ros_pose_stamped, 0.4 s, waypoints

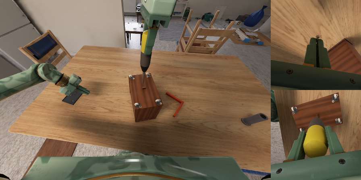R 442 -35 410, -1 10 -100, 99 13 0, 37. L 472 299 104, 5 -53 -84, 63 -64 44, 2. Base. Head 0 54. Camera 156 0 564, 59 0 -81, 0 -100 0
right_pose: {position: {x: 0.4416, y: -0.0355, z: 0.4103}, orientation: {x: -0.657, y: -0.752, z: -0.033, w: 0.038}}
right_gripper: {position: 0.0370}
left_pose: {position: {x: 0.4718, y: 0.2988, z: 0.1045}, orientation: {x: 0.903, y: 0.326, z: -0.072, w: 0.270}}
left_gripper: {position: 0.0020}
base: {forward: 0.0000, left: 0.0000, turn_left: 0.000}
head: {pan: 0.000, tilt: 0.941}

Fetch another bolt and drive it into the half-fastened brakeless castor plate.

right_pose: {position: {x: 0.4412, y: -0.0355, z: 0.4117}, orientation: {x: -0.657, y: -0.752, z: -0.033, w: 0.038}}
right_gripper: {position: 0.0000}
left_pose: {position: {x: 0.4644, y: 0.2421, z: 0.1250}, orientation: {x: 0.920, y: 0.122, z: -0.018, w: 0.372}}
left_gripper: {position: 0.0038}
base: {forward: -0.0002, left: 0.0000, turn_left: 0.000}
head: {pan: 0.000, tilt: 0.939}
